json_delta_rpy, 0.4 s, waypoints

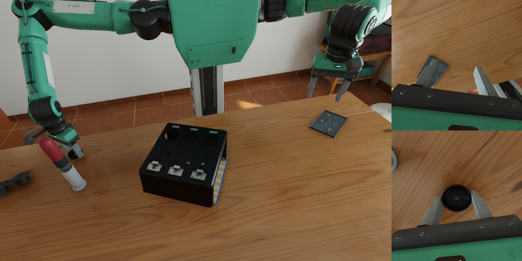R 321 -620 34, 1 0 -100, -59 -81 0, 54. L 475 255 232, 0 -1 -100, -50 -87 1, 68. Camera 963 -194 624, -74 7 -67, 16 98 -8

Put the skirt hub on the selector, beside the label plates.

{"right": {"position": {"x": 47.7, "y": 97.4, "z": 111.4}, "rotation": {"roll": 0.3, "pitch": 0.1, "yaw": 10.4}, "grip": 0.40}, "left": {"position": {"x": -0.1, "y": 0.4, "z": 0.0}, "rotation": {"roll": -0.1, "pitch": 0.0, "yaw": 0.0}}}
